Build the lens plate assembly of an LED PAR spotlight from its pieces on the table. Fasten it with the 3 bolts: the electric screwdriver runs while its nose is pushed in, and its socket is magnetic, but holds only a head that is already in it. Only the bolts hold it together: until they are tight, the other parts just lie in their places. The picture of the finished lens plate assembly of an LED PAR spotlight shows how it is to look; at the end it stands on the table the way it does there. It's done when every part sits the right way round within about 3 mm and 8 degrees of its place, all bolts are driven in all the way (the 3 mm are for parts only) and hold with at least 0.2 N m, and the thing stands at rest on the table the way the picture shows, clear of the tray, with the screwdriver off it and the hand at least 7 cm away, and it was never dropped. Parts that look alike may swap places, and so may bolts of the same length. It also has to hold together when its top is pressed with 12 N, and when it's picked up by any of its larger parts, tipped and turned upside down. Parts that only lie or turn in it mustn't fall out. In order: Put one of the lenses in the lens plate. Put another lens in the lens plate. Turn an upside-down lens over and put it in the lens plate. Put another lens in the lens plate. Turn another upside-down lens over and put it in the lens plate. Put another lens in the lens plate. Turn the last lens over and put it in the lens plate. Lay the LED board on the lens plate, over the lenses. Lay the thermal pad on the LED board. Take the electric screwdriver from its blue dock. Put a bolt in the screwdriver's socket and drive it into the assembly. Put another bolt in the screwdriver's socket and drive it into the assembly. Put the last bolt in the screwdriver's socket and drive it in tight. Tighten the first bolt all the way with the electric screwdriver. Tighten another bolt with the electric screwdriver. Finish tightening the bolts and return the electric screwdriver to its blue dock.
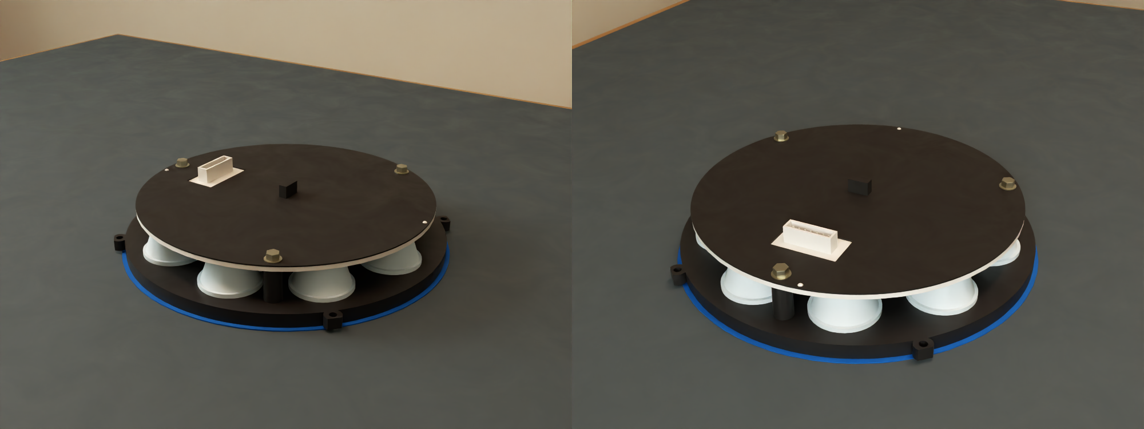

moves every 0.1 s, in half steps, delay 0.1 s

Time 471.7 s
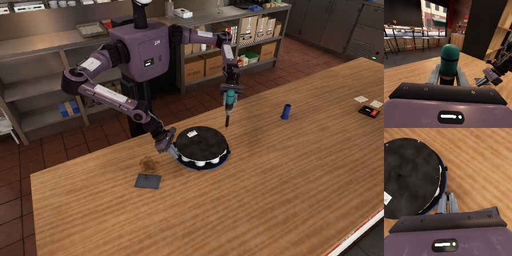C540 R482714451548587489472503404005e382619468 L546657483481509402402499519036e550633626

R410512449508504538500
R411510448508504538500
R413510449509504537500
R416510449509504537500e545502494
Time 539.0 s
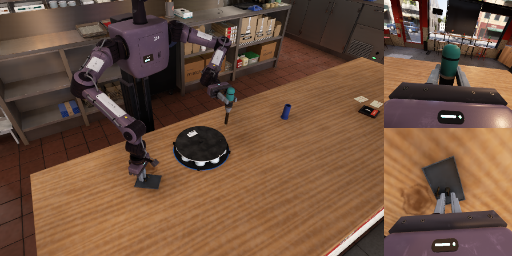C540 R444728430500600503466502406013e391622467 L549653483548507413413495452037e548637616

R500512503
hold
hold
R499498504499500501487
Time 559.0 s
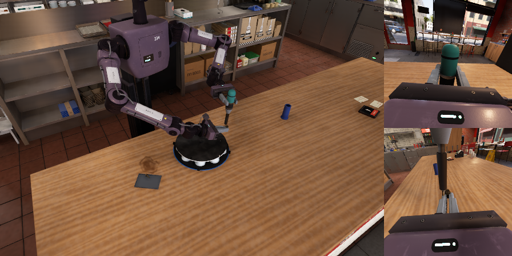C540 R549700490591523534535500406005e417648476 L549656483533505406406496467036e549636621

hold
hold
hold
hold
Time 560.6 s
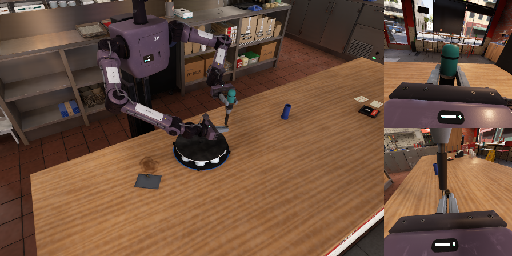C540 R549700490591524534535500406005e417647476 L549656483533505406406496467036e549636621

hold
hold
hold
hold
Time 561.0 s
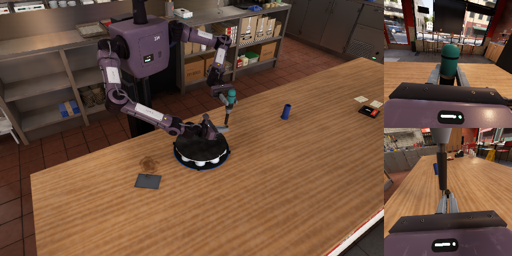C540 R549700490591524534535500406005e417648476 L549656483533505406406496467036e549636621

R500498500
R499510501
R490518499
R470516491
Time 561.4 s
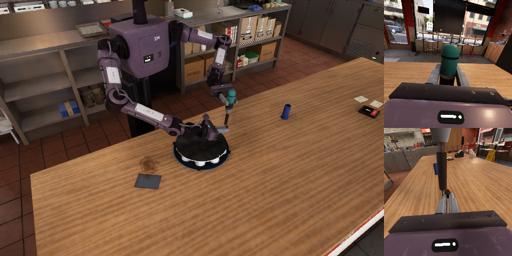C540 R549701490591523534535500406005e417648476 L549656483533505406406496467036e549636621

R453512482
R449510484
R462506491
R482502496
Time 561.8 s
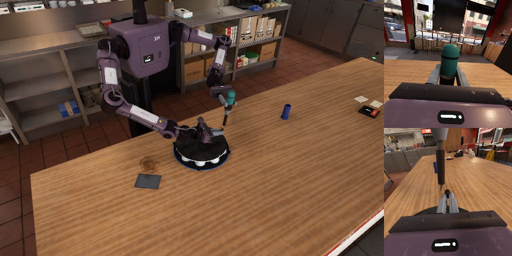C540 R542703487591523534535500406005e411648475 L548657483532507406406494467036e549637621

hold
hold
hold
hold
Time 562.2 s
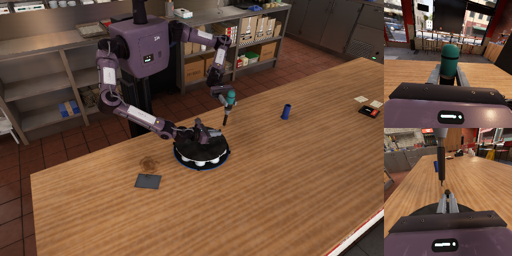C540 R540704486591523534535501406005e409648474 L548657483532507406406494467036e549637621

hold
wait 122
R497498503 L499500501499500499500
R496498507 L497510503496500496500
R495500514 L497526503494500494500
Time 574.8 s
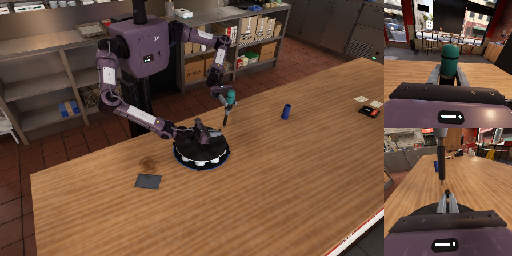C540 R540704486591523534535501406005e409648474 L548657483532506406406494467036e549637621

R493502519 L497544503489500492500
R492504523 L494554503487500490500
R490504521 L494552503491500495500
R490502521 L496542501497500497500
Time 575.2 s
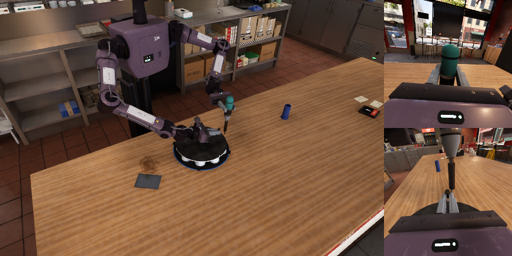C540 R539705490591523534535501406005e408648474 L548667483532497405405497468036e546643618

R492500517 L497532503
R493500513 L497520503
L499510501
hold
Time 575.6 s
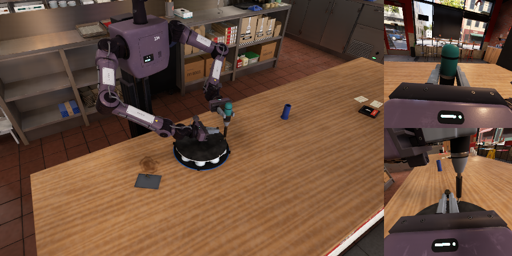C540 R537705493591523534535501406005e407649474 L548675483532496405405498468036e545648616

hold
hold
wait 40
L499498501
L499502501
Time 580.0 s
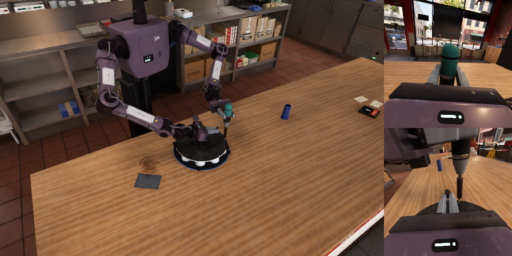C540 R537705493591523534535501406005e407649474 L548675483532496405405498468036e544648616

L499506501
L499504501
L497502500e500500489
L497502500
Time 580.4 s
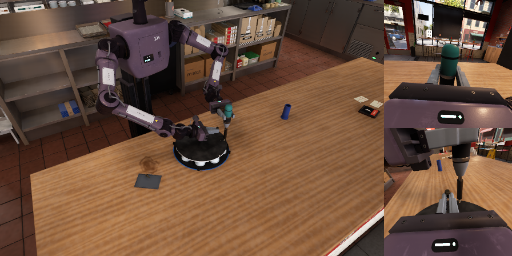C540 R537705493591523534535501406005e407649474 L548677483532496405405498468036e544649615

L499502501
hold
hold
hold
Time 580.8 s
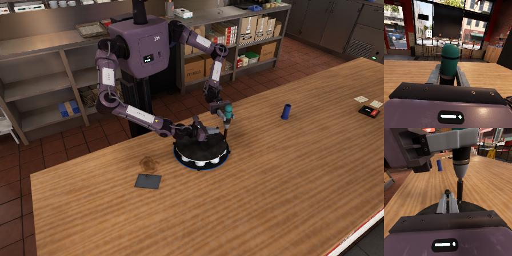C540 R537705493591523534535501406005e407649474 L548678483532496405405498468036e544649615

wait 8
L499496501
L500494500
hold
L500496500
hold
hold
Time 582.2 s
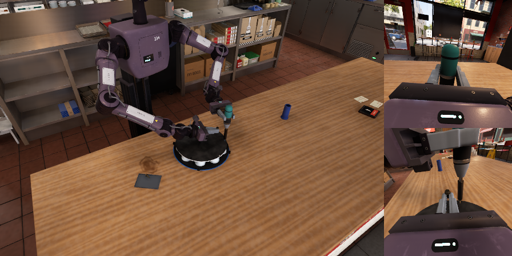C540 R537705493591523534535501406005e407649474 L548678482532496405405498468036e544648615

hold
L497496503
hold
hold
hold
hold
hold
hold
hold
R499498501
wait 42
L499496501
L501496501
hold
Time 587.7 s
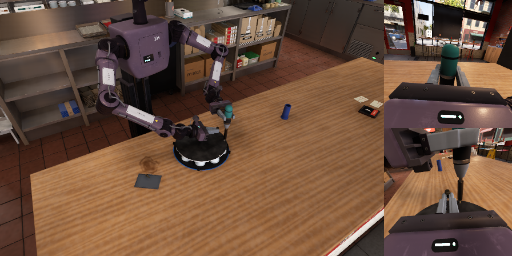C540 R537705493591523534535501406005e407649474 L548678483532496405405498468036e544648615

L501494501
hold
L501496501
L499498501499500499500
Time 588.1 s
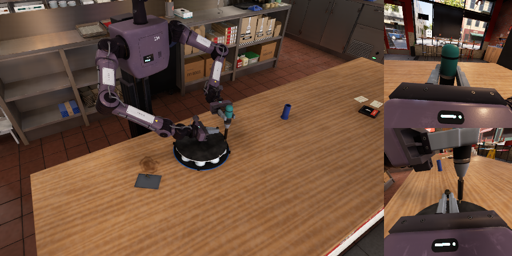C540 R537705493591523534535501406005e407649474 L549677482532496405405498468036e544648615

L496496501
L494496503
L494496503499500499500
L496500501
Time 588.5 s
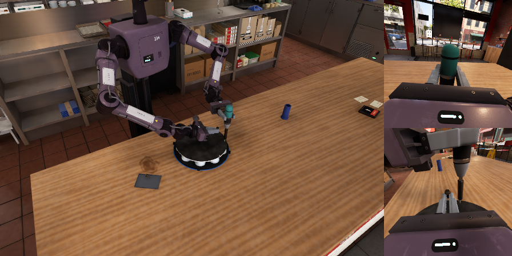C540 R537705493591523534535501406005e407649474 L549677483532496405405498468036e544648615

L497504500
L499506501
L499506501
L499504501
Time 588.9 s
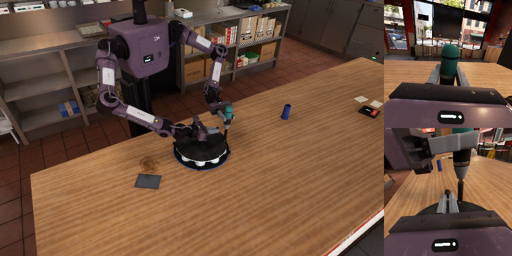C540 R537705493591523534535501406005e407649474 L549679483532496405405498468036e544649614

L499502501
hold
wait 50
L499498504
L499500504
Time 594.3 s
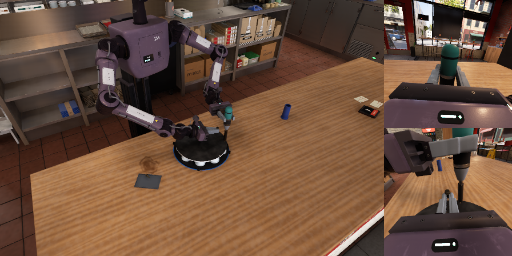C540 R537705493591523534535501406005e407649474 L549680483532496405405498468036e544650614

L499504501
L499506501
L499508501
hold
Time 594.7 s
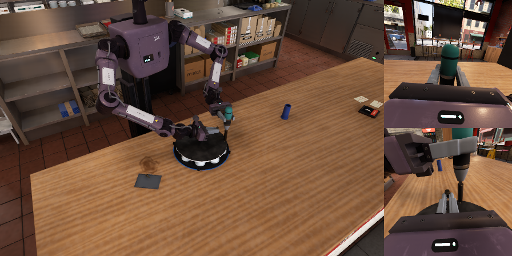C540 R537705493591523534535501406005e407649474 L549680483532495405405498468036e543650614

hold
hold
L497506503
hold
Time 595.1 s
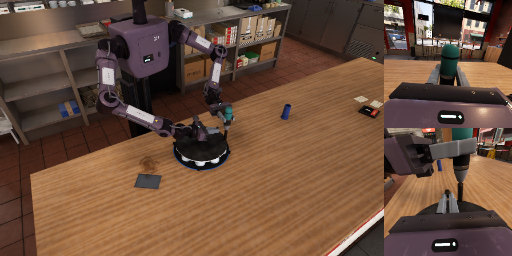C540 R537705493591523534535501406005e407649474 L549680483532495406405498468036e543650614

L497506500
L497506500
hold
hold
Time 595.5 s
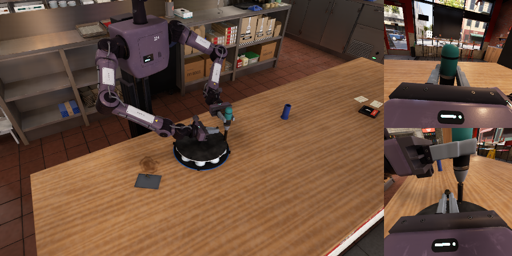C540 R537705493591523534535501406005e407649474 L549681483532495406405498468036e543650614

hold
hold
hold
hold
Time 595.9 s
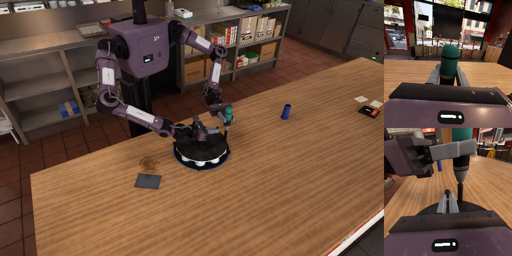C540 R537705493591523534535501406005e407649474 L549681483532495406405498468036e543650614

hold
hold
hold
hold
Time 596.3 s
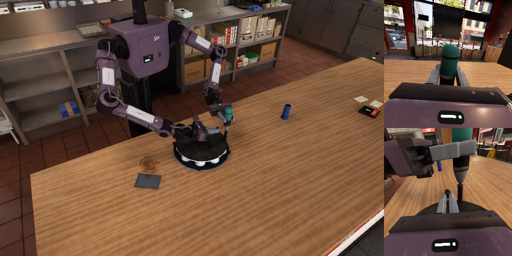C540 R537705493591523534535501406005e407649474 L549681483532495406405498468036e543650614

hold
hold
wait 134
R493498496500502503500 L497500500
R484498488500504508500e494482492 L497494500
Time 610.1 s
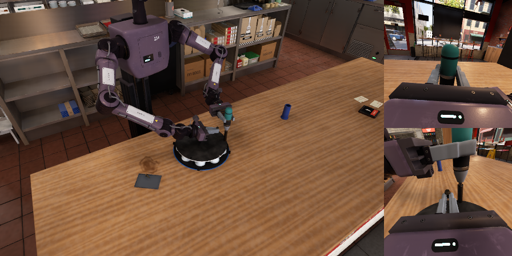C540 R537705493591524534535501406005e407649474 L549681483532495406405498468036e543650614

R468498475499506516500 L497486503
R453494463499510524500 L497480503
R440494456501512528500 L496466501
R433492449501512531500 L497454503
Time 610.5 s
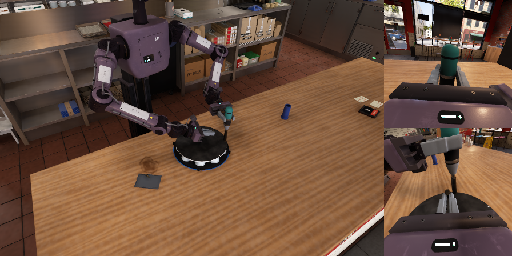C540 R529705486589536528528505404005e401643471 L549679483532496405405498468036e544650615

R430496446501512534500 L497460503
R431500445499514535500 L500466500
R431504445499514535500 L500478500
R430504443499514535500 L499488501
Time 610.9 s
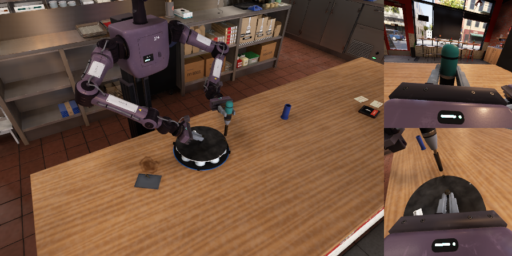C540 R514705474579558519516511402005e391633468 L549671483532496405405498468036e545646616

R428504445501514534500
R430506446501514534500
R430508446499514535500e501468496
R428510445499514535500 Le501496493
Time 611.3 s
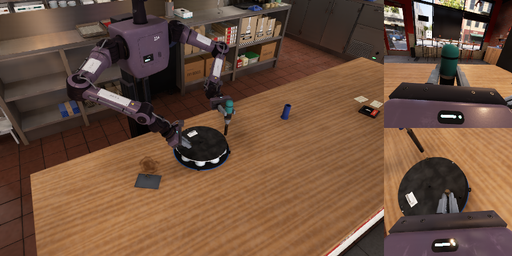C540 R498706462564576512502514401005e385626468 L548671483532496405405498468036e545646617

R428512445501514537500
R430514446501514537500
R428516448499514535500
R427516446501514534500
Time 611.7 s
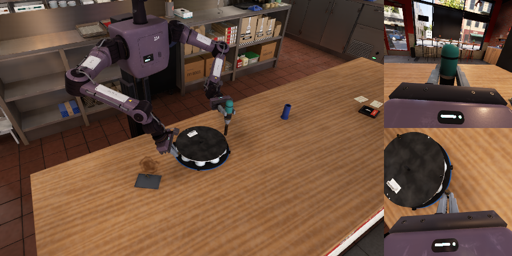C540 R482709449542590506487513402005e385620467 L548671483532496405405498468036e546645616

R427518449501514534500
R428518450499512535500
R427522449499512535500
R428524450498514534500
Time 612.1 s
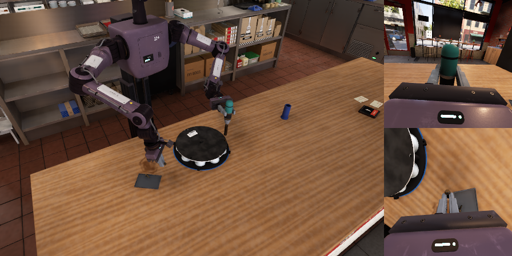C540 R466714437518598504475508404005e390617467 L548671483532496405405498468036e546645616

R441532460498512528500
R463544475499506518500
R480548489500504508500
R491544497
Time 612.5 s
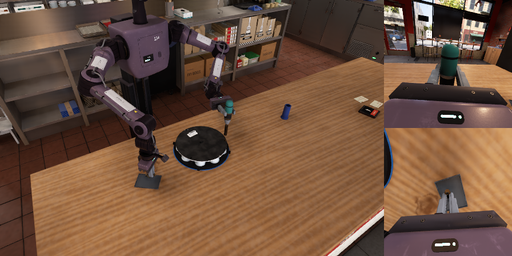C540 R455722429500600503467503406005e399619467 L548671483532496405405498468036e546645616

R497534503
R500522503
R500512503
hold
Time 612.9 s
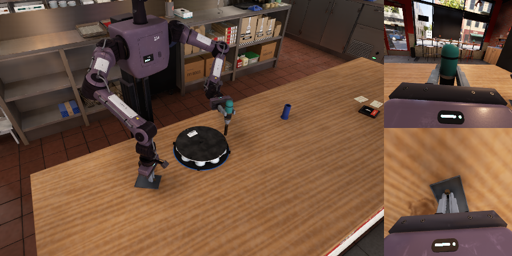C540 R455729429500600503466503406005e402624467 L548671483532496405405498468036e546645616

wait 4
R497498503
hold
hold
hold
R500498503499500501515
R500498503499500501511
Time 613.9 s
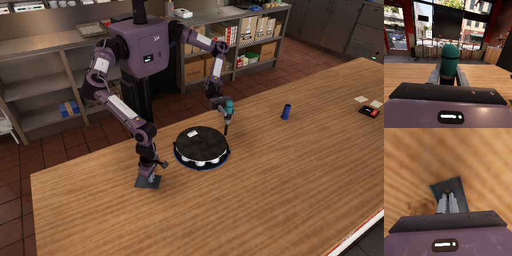C540 R455730429500600503466503406005e402624467 L548671483532496405405498468036e546645616

hold
hold
hold
hold
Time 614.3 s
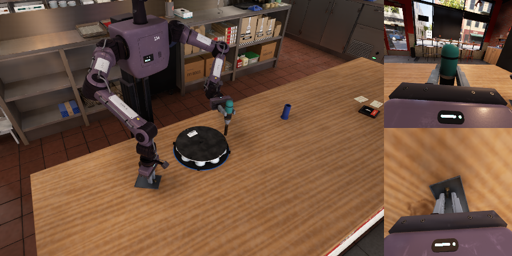C540 R455730429499600502466502406016e402624467 L548671483532496405405498468036e546645616

R500490503 L493496499500502500500
R500476503 L481492490500506500500
R499460501 L463488478500510500500
R497444503 L443484464500516500500
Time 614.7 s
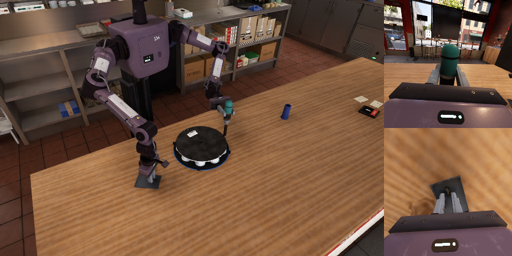C540 R455728429500600502466502406016e402623467 L547670481530496405405498470036e546645616

R499444504500500500497 L430480455499522499500
R499458504 L426480450499524499500
R499474501500500500507 L421480449500526500500
L418480449500526500500e492490448
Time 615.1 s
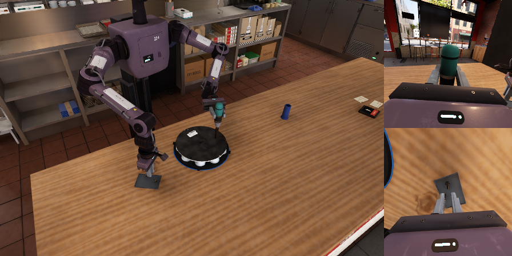C540 R455717429500600502466502406013e398618467 L532667471516495401401499484036e545645608

R499496504 L417480451500526500500
L418480449500526500500
L423480453500524500500
L429480459499522499500
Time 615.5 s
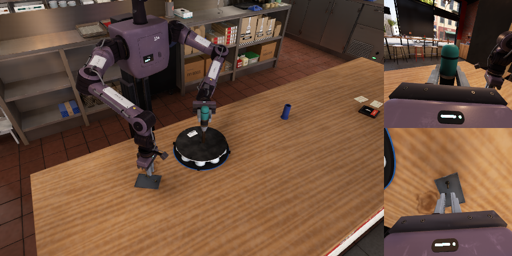C540 R455716429500600502466502406013e398617467 L514663459496496400400498504036e542643597

L443484467499518499500
L463488478500512500500
L481492490500506500500
L492494500
